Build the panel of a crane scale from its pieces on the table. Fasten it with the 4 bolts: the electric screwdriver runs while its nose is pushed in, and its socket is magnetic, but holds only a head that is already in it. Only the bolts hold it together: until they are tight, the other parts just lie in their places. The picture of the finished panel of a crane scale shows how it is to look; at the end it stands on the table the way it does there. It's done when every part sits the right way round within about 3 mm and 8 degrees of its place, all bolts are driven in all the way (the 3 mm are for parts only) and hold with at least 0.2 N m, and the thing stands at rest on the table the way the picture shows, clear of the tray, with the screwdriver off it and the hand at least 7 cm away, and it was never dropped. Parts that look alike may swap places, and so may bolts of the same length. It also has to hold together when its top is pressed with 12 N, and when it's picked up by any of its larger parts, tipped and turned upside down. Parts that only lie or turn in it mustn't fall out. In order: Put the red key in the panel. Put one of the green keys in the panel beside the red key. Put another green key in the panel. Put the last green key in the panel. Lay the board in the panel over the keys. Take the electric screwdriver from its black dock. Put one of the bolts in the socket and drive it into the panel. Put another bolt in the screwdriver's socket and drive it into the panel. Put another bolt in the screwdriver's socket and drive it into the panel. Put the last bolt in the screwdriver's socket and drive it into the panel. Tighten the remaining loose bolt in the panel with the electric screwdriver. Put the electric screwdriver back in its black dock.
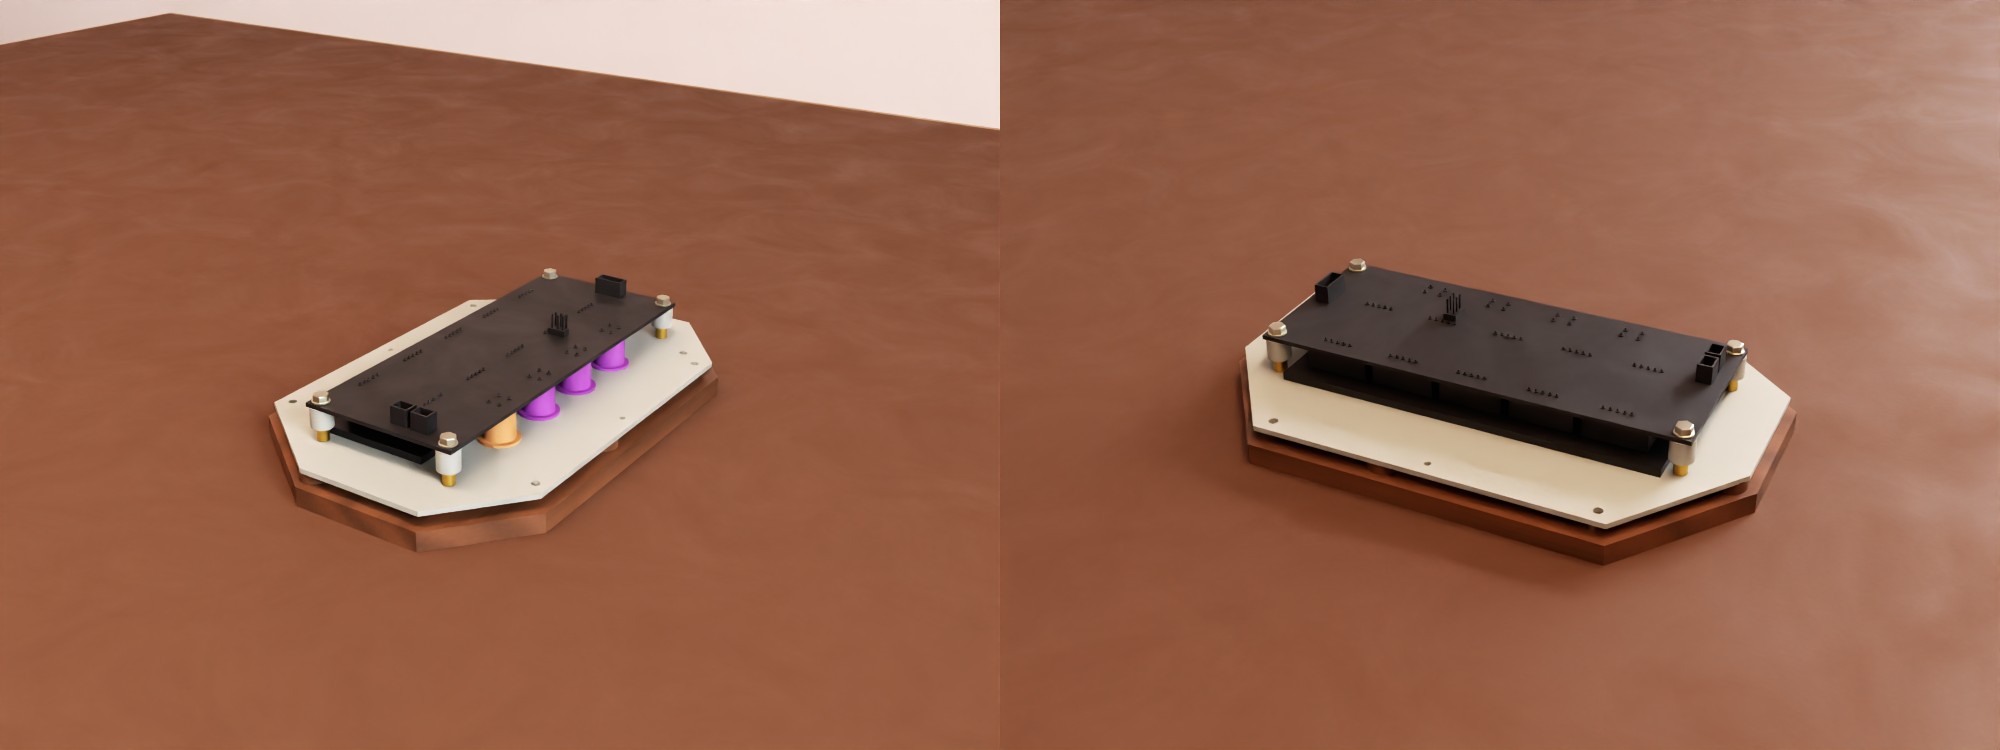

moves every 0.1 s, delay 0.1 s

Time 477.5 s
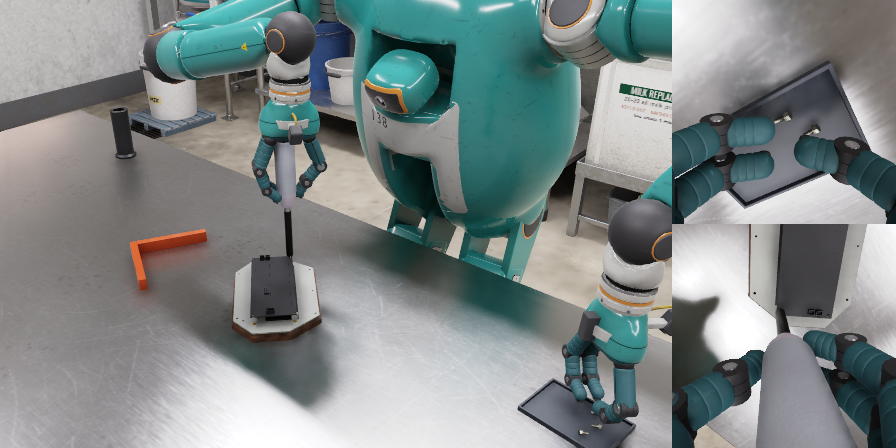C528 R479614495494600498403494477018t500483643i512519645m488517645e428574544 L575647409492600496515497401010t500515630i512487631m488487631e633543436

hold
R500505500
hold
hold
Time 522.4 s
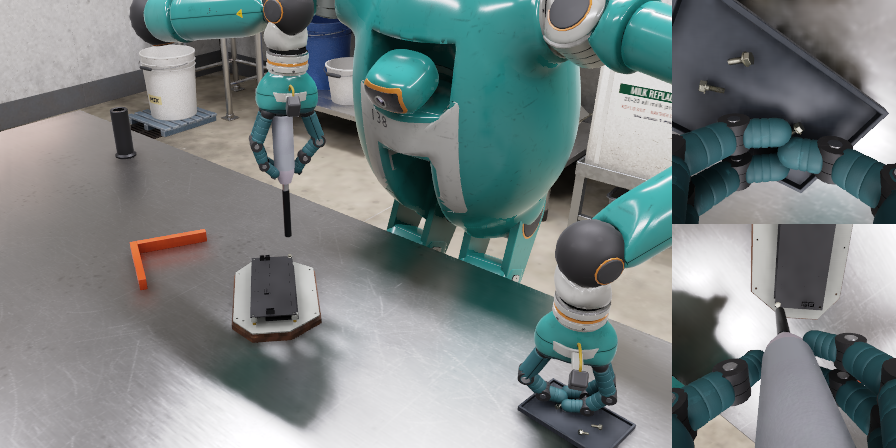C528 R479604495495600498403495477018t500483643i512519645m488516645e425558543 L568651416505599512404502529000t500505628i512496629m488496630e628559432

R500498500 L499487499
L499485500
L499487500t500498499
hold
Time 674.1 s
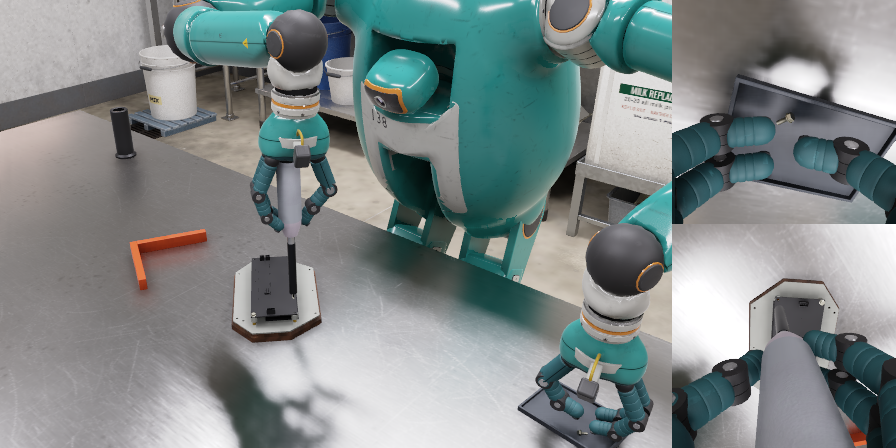C528 R483606457493600500403493477018t500483643i512520645m488516645e444558518 L571647403503600509416498555010t500514629i512487631m488487631e628556432

R501502499
R501506498
R501508497
R501507498
R501506499
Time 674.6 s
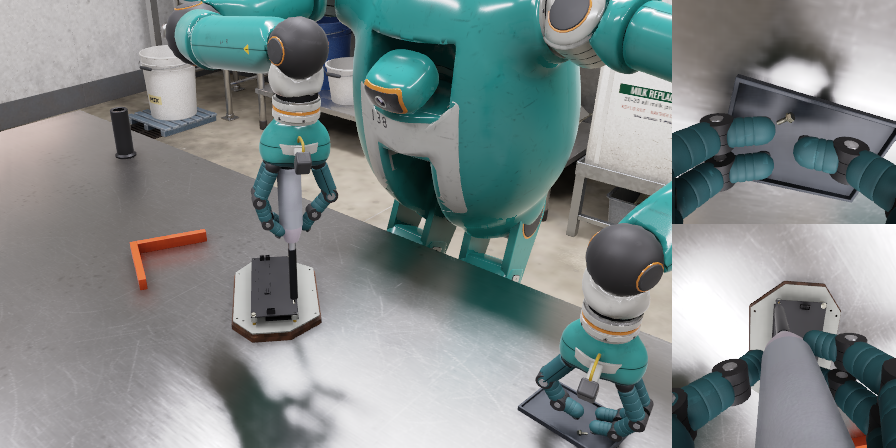C528 R483609456493600500403493477018t500483643i512520645m488516645e445560518 L571647403503600509416498555010t500514629i512487631m488487631e628556432

R500505500 L500500500
hold
R500500500
hold
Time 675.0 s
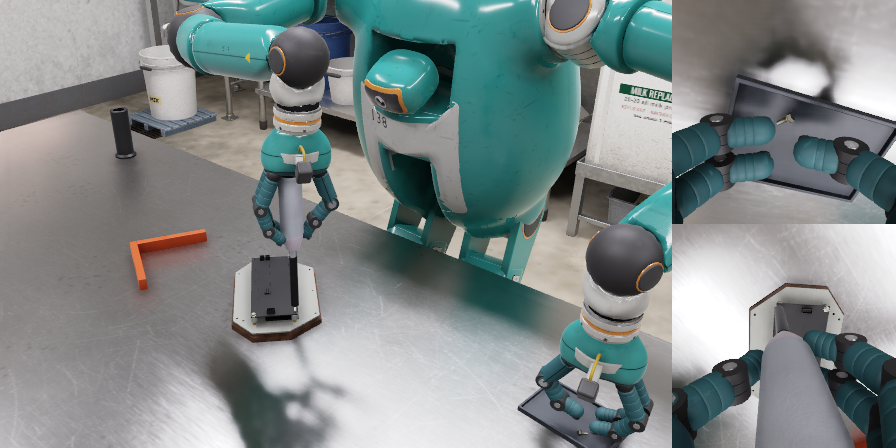C528 R483611456493600500403493477018t500483643i512520645m488516645e445560518 L571647403503600509416498555010t500514629i512487631m488487631e628556432

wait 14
R499500500
R499501499
R499502499
R500502500
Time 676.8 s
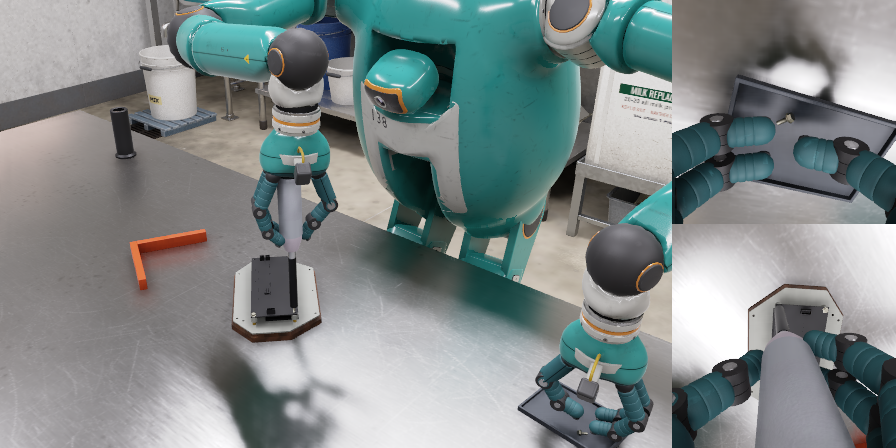C528 R483612456493600500403493477018t500483643i512520645m488516645e445561518 L571647403503600509416498555010t500514629i512487631m488487631e628556432

R500503500
R500503500
R500502501
R500502501
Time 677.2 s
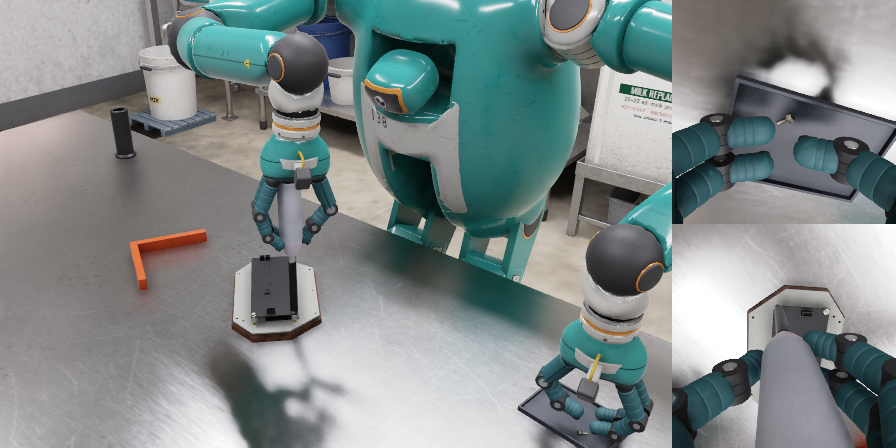C528 R483613456493600500403493477018t500483643i512520645m488516645e445562518 L571647403503600509416498555010t500514629i512487631m488487631e628556432

hold
R500499500
hold
hold
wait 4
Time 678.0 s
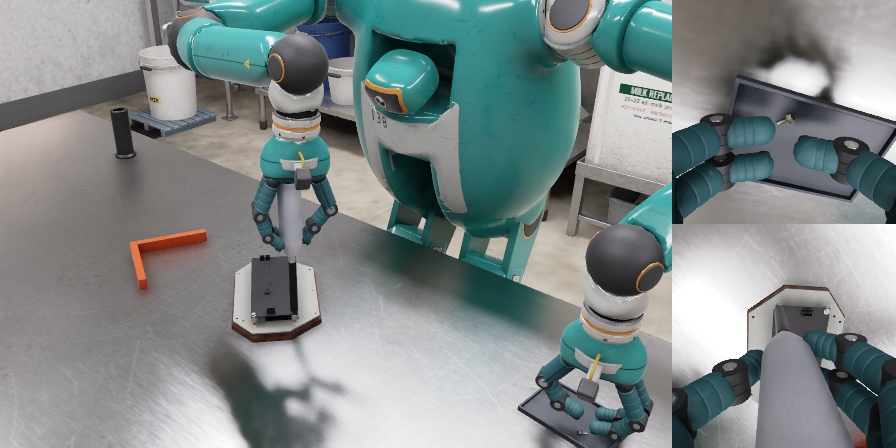C528 R483613456493600499403493477018t500483643i512520645m488516645e445562518 L571647403503600509416498555010t500514629i512487631m488487631e628556432

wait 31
R500501500
R500504500
R500507500
R500507501
hold
hold
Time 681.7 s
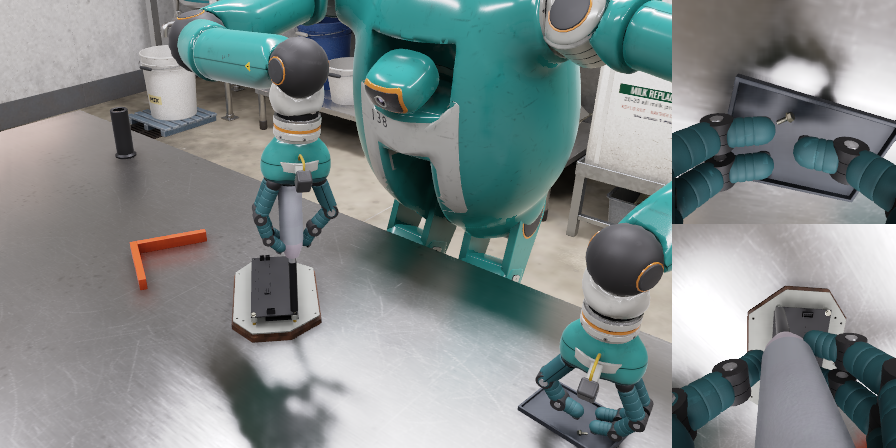C528 R483614456493600499403493477018t500483643i512520645m488516645e445562518 L571647403503600509416498555010t500514629i512487631m488487631e628556432

hold
hold
hold
hold
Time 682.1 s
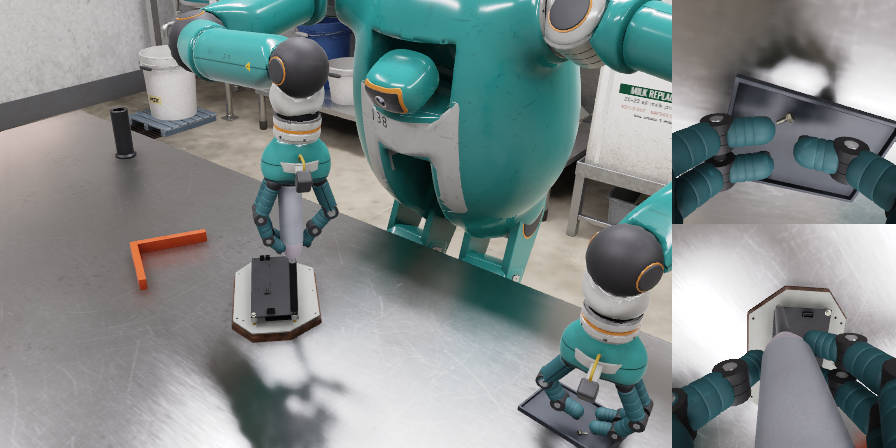C528 R483614456493600499403493477018t500483643i512520645m488516645e445562518 L571647403503600509416498555010t500514629i512487631m488487631e628556432

hold
hold
R499504500
hold
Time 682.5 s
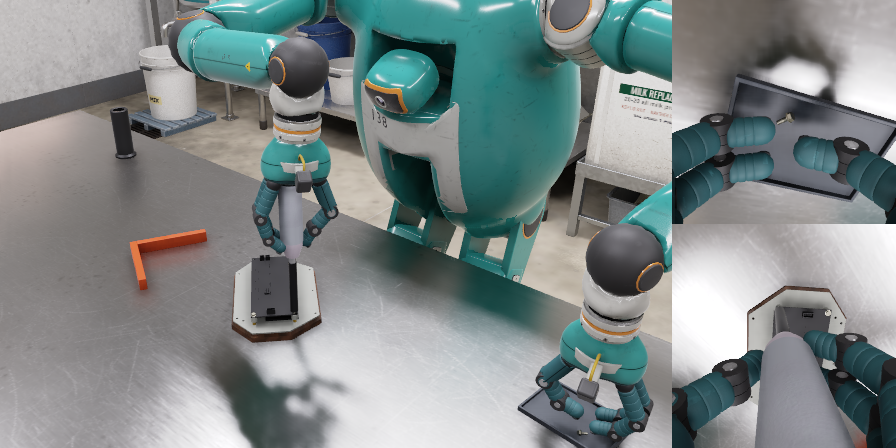C528 R483614456493600499403493477018t500483643i512520645m488516645e445562518 L571647403503600509416498555010t500514629i512487631m488487631e628556432

hold
hold
hold
R500505500
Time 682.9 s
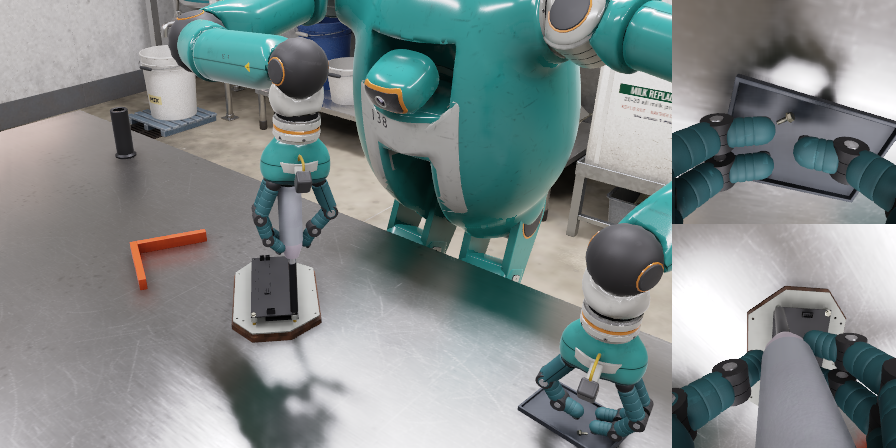C528 R483614456493600499403493477018t500483643i512520645m488516645e445562518 L571647403503600509416498555010t500514629i512487631m488487631e628556432

hold
R500504501t500526487
hold
R499504500
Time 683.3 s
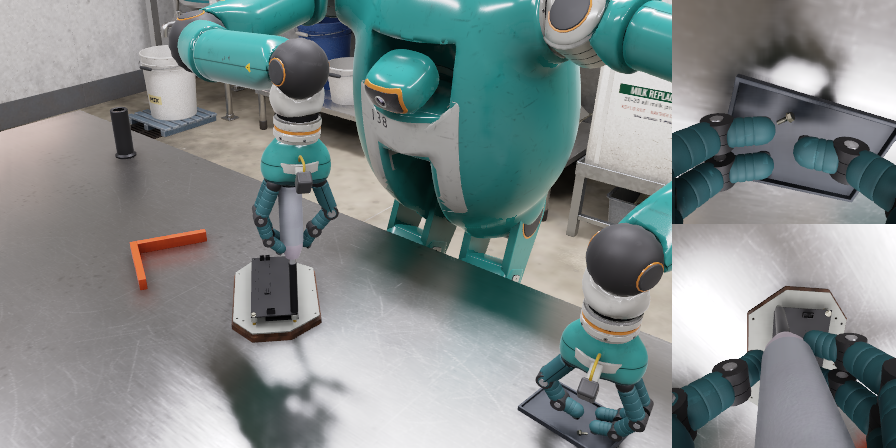C528 R483614456493600499403493477018t500483643i512520645m488516645e445562518 L571647403503600509416498555010t500514629i512487631m488487631e628556432

hold
hold
hold
R500505501
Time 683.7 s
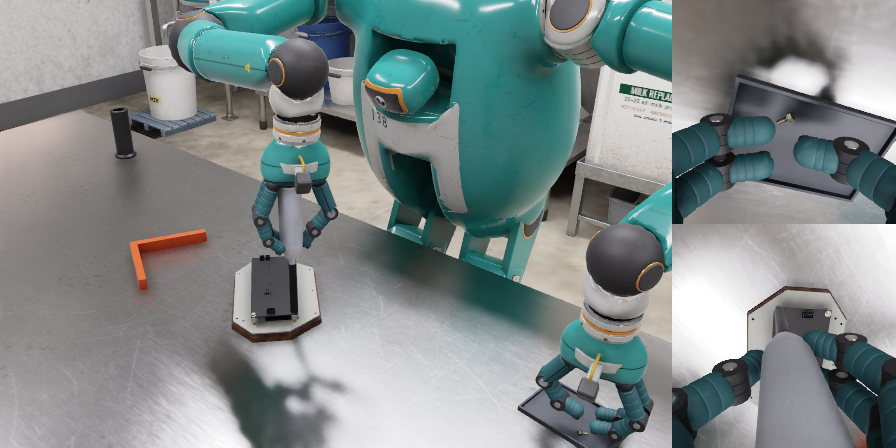C528 R483614456493600499403493477018t500483643i512520645m488516645e445562518 L571647403503600509416498555010t500514629i512487631m488487631e628556432

hold
hold
hold
hold
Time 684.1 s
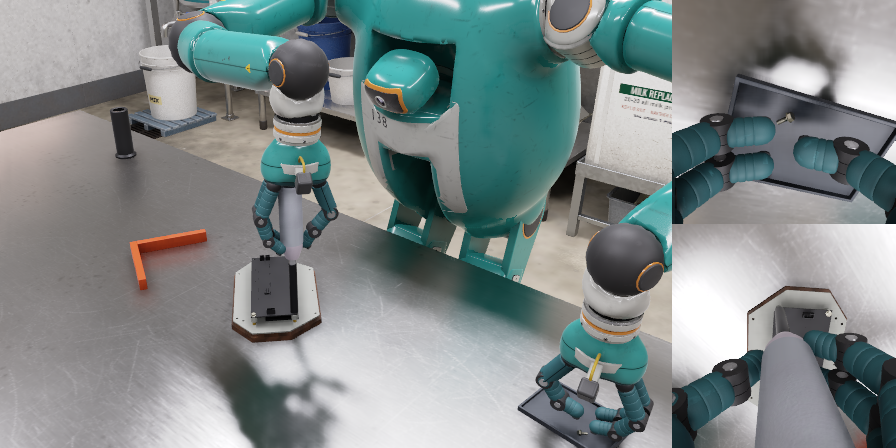C528 R483614456493600499403493477018t500483643i512520645m488516645e445563518 L571647403503600509416498555010t500514629i512487631m488487631e628556432

hold
hold
hold
hold
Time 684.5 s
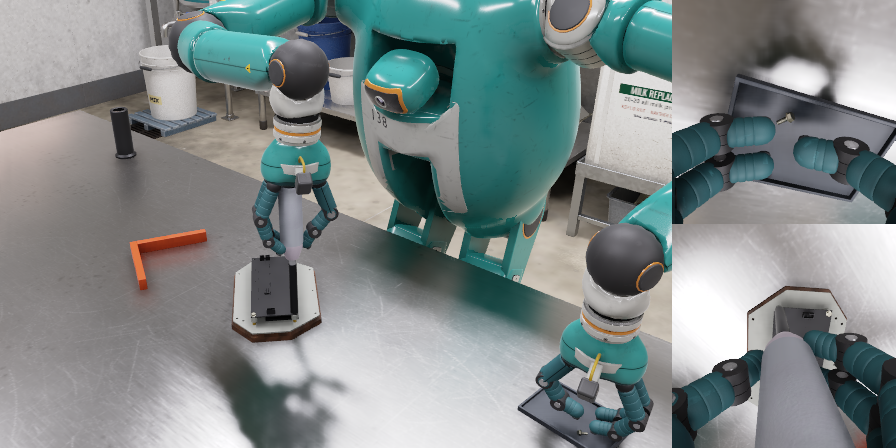C528 R483615456493600499403493477018t500483643i512520645m488516645e445563518 L571647403503600509416498555010t500514629i512487631m488487631e628556432

R499505500
hold
hold
R500504500
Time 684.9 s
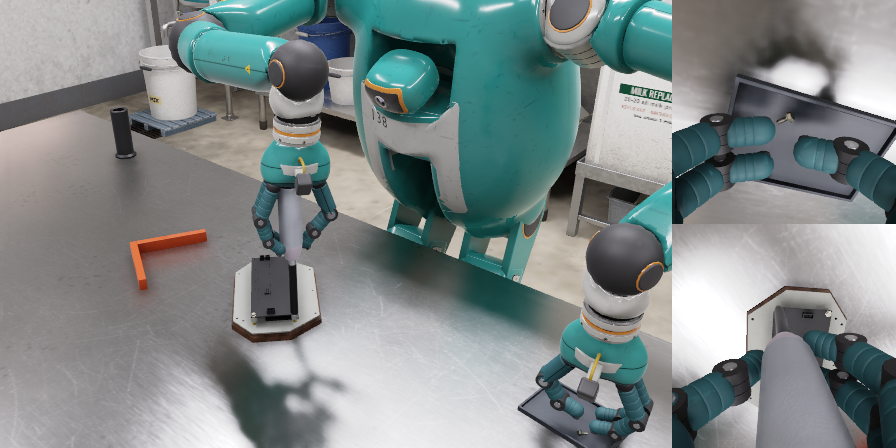C528 R483615456493600499403493477018t500483643i512520645m488516645e445563518 L571647403503600509416498555010t500514629i512487631m488487631e628556432

hold
hold
hold
hold
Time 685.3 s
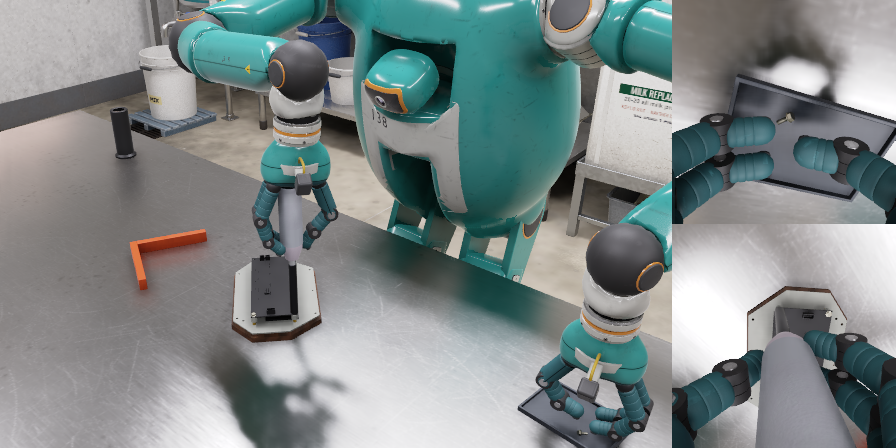C528 R483615456493600499403493477018t500483643i512520645m488516645e445563518 L571647403503600509416498555010t500514629i512487631m488487631e628556432

hold
hold
R499501500
R499499500
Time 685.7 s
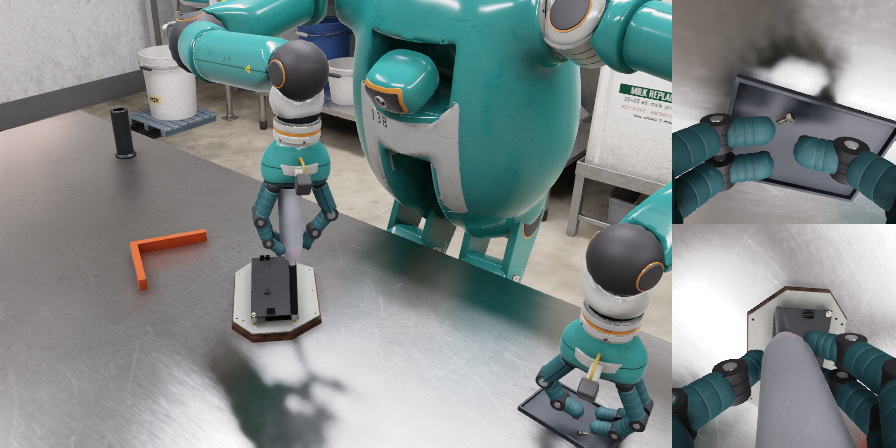C528 R483614456493600499403493477018t500483643i512520645m488516645e445563518 L571647403503600509416498555010t500514629i512487631m488487631e628556432

R497499502499500498500
R495500504497500497500
R492501507495500494500
R490501508493500492500
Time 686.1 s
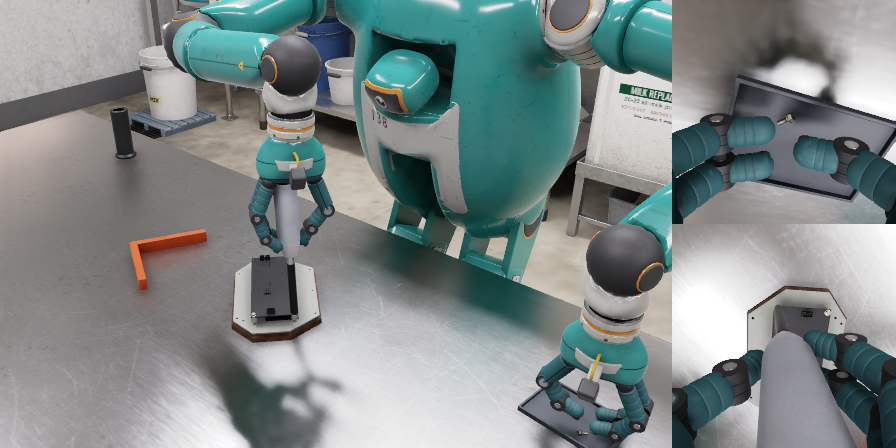C528 R481614458498600495403497477018t500483643i512520645m488516645e441564522 L571647403503600509416498555010t500514629i512487631m488487631e628556432

R488502510491500490500
R487504511490500489500
R486505512490500488500
R487506512490500488500
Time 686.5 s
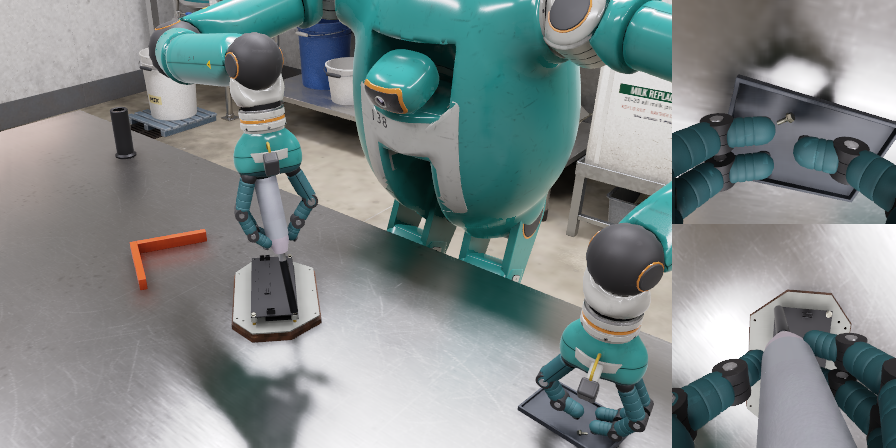C528 R476615463516596479403511477018t500483643i512520645m488516645e431571537 L571647403503600509416498555010t500514629i512487631m488487631e628556432

R488506510491500490500
R491505507493500492500
R495504504496500495500
R498502502498500498500
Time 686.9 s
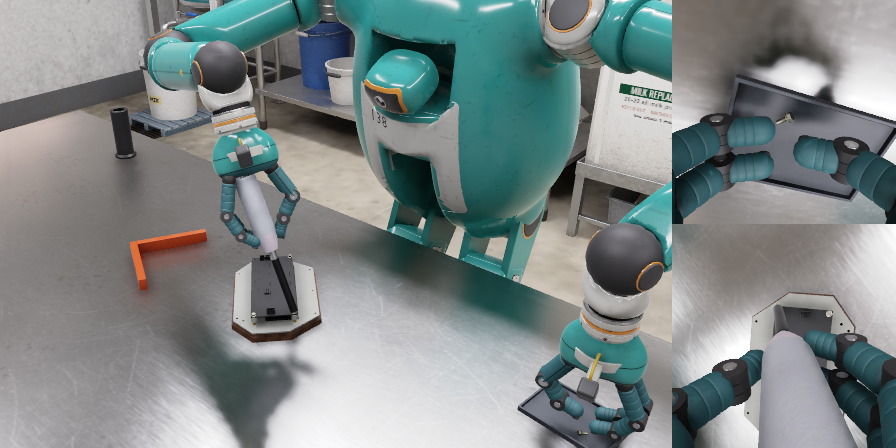C528 R473617465526592471405519475018t500483643i512520645m488516645e427576549 L571647403503600509416498555010t500514629i512487631m488487631e628556432

R500499500
R500496500
R502491498502500502500
R504487496504500504500
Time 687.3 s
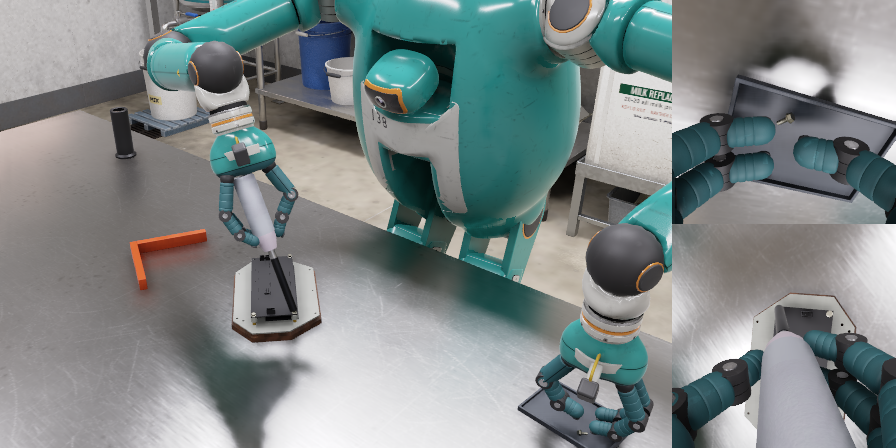C528 R473615465525592471405518475018t500483643i512520645m488516645e426575548 L571647403503600509416498555010t500514629i512487631m488487631e628556432

R508484492506500507500
R511482490508500510500
R513481488510500512500
R514484488511500513500
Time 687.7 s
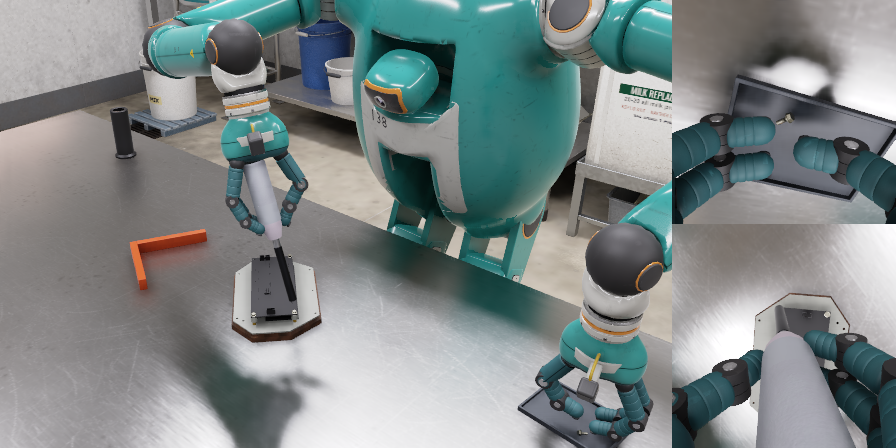C528 R477607461511598484403507477018t500482643i512520645m488516645e432567535 L571647403503600509416498555010t500514629i512487631m488487631e628556432

R514487488511500512500
R513490489510500511500
R511494491508500509500
R508497494506500507500
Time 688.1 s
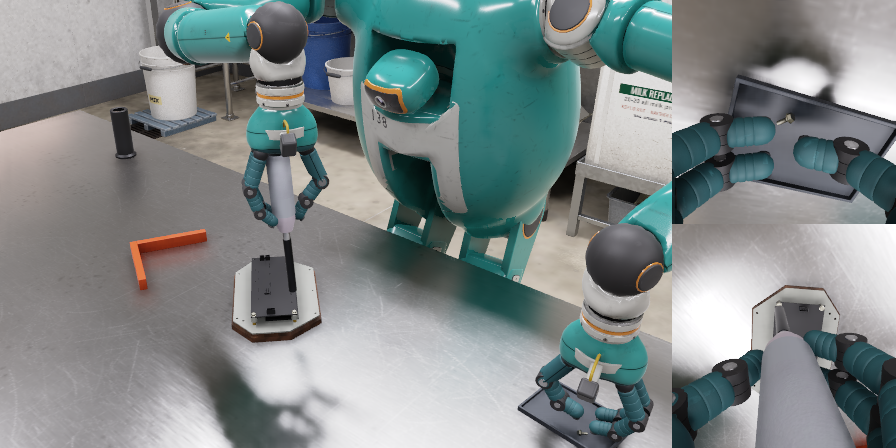C528 R482604457496600498403495477018t500482643i512520645m488516645e443558520 L571647403503600509416498555010t500514629i512487631m488487631e628556432

R504499497503500504500
hold
R500499500
hold
hold
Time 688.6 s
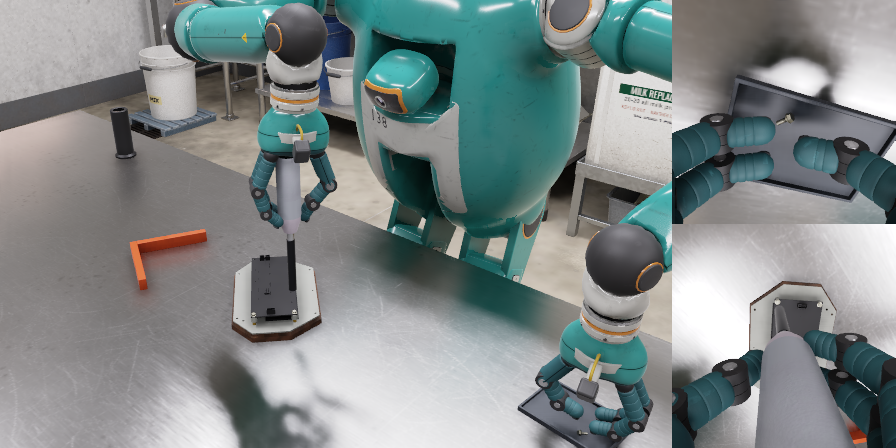C528 R483604456493600499403494477018t500482643i512520645m488516645e445557518 L571647403503600509416498555010t500514629i512487631m488487631e628556432

hold
hold
hold
hold
hold
hold
hold
hold
hold
Rt500526486
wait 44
Rm500483493 Lt500499500
L500503500i500501500m500501500
L499507500
L500509500500501500500
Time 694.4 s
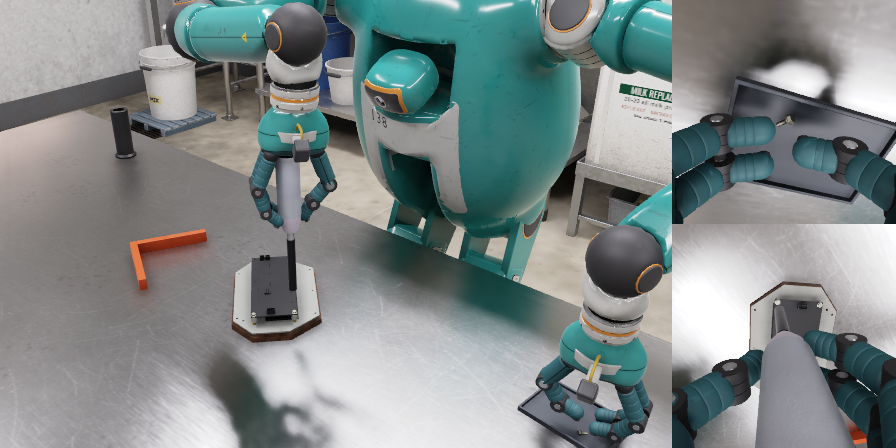C528 R483604456494600500403494477018t500482643i512520645m488516645e445557518 L571649403503600509417498555009t500513629i512488631m488487631e627557432

L500507500
hold
L500501500
hold
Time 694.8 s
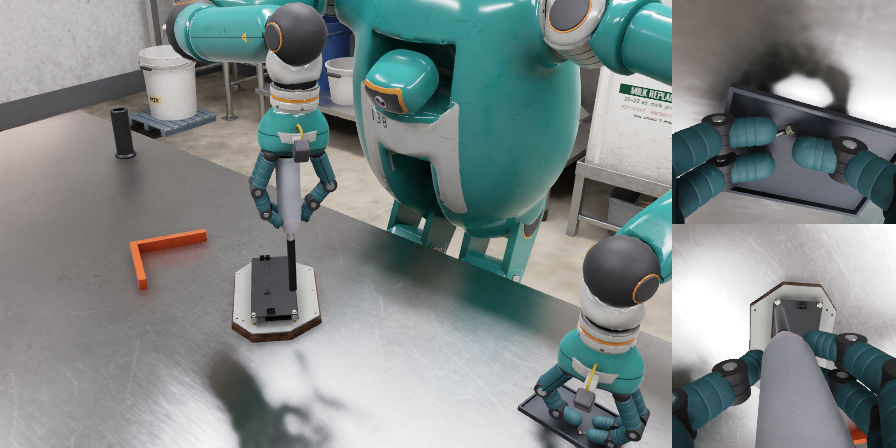C528 R483604456494600500403494477018t500482643i512520645m488516645e445557518 L571650403503600509417498556008t500513629i512488631m488488630e627558431

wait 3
Ri500473487 L500501500
L500502500
L500502501
L500502500
L500502500
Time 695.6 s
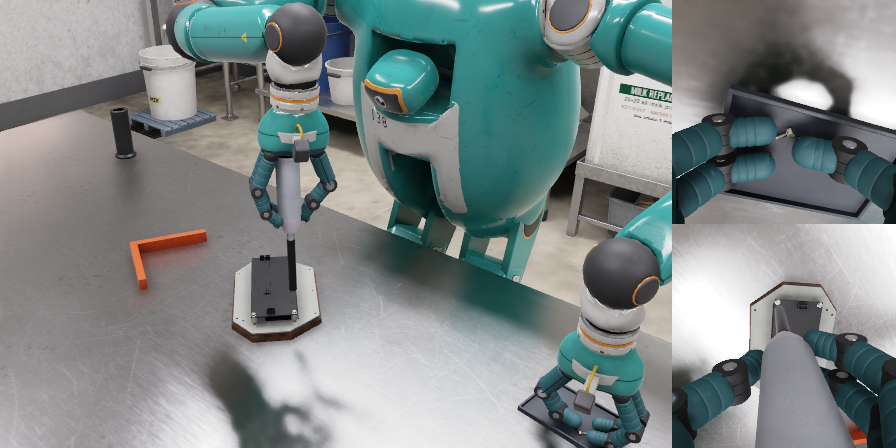C528 R483604456494600499403494477018t500482643i512520645m488516645e445557518 L571651403503600508417498556008t500513629i512488630m488488630e627559431

hold
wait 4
Li500500501e501504501
hold
hold
